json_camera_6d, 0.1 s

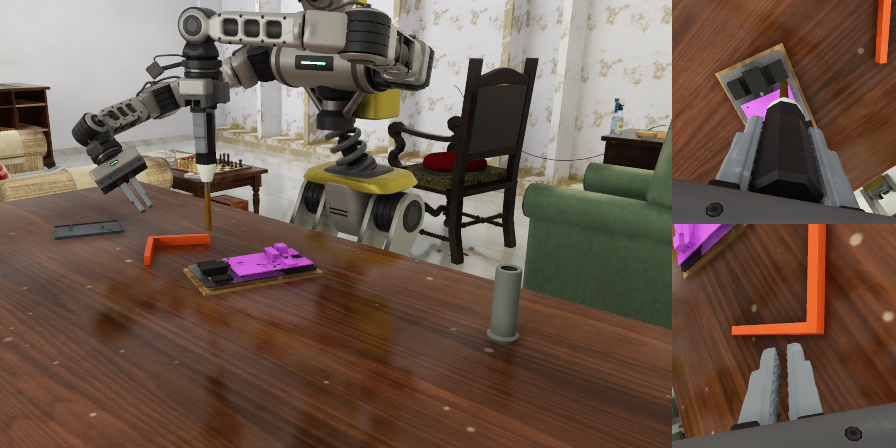R -418 -42 1376, 60 79 -9, -79 56 -26, 8. L -240 -146 1161, -2 96 28, 14 -28 95, 34. Base. Camera 1194, 2 -96 -28
{"right": {"position": [-0.418, -0.042, 1.376], "rotation": [0.153, -0.230, -0.961, -0.785, 0.563, -0.259], "gripper": 0.008}, "left": {"position": [-0.240, -0.146, 1.161], "rotation": [-0.989, -0.056, 0.135, 0.145, -0.278, 0.950], "gripper": 0.034}, "base": [0.000, 0.000, 0.000]}

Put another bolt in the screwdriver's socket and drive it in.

{"right": {"position": [-0.472, -0.042, 1.396], "rotation": [-0.014, 0.022, -1.000, -0.899, 0.437, 0.022], "gripper": 0.009}, "left": {"position": [-0.243, -0.121, 1.129], "rotation": [-0.989, -0.055, 0.135, 0.145, -0.274, 0.951], "gripper": 0.001}, "base": [0.000, 0.000, 0.000]}
